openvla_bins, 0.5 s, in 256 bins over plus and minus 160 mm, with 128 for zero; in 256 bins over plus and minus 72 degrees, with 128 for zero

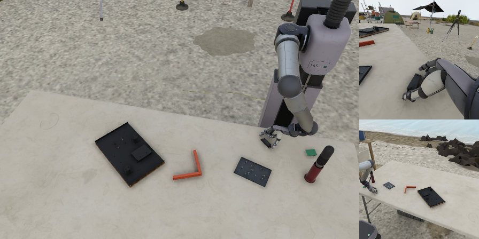R 428 102 1363, -59 74 31, -52 -65 56, 48, tips 13 -2 105, 13 80 106, 5 37 63, -9 34 56. Base. Camera 1125, -1 -65 -76

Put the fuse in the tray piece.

127 103 100 148 153 106 150 128 128 128 128 128 128 128 128 128 128 128 128 128 128 128
